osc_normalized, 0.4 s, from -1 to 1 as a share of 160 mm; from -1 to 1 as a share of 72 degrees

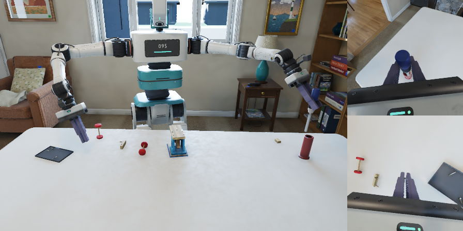R 452 -448 80, 27 29 -92, -15 -93 -34, 6. L 739 553 267, 62 32 -72, 45 -89 -2, 30. Base. Camera 1511 -280 642, -89 22 -40, 24 97 0

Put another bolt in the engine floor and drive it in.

[0.029, 0.548, 0.103, 0.046, -0.210, 0.248, 1.00, -0.259, -0.450, 0.024, -0.002, 0.038, -0.134, 1.00, 0.000, 0.000, 0.000]
